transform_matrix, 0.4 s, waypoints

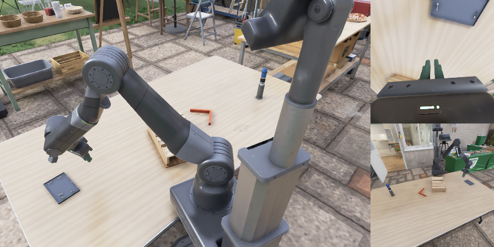R 445 382 888, 19 -25 -95, 81 59 1, 10. Base. Camera -409 348 1645, 71 -36 -61, -45 -89 0
matrix: -0.559 0.806 0.195 0.445 0.765 0.592 -0.255 0.382 -0.321 0.006 -0.947 0.888; gripper: 0.010
base: 0.000 0.000 0.000

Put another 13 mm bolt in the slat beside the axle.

matrix: -0.314 0.913 0.262 0.410 0.700 0.409 -0.585 0.527 -0.641 -0.001 -0.767 0.838
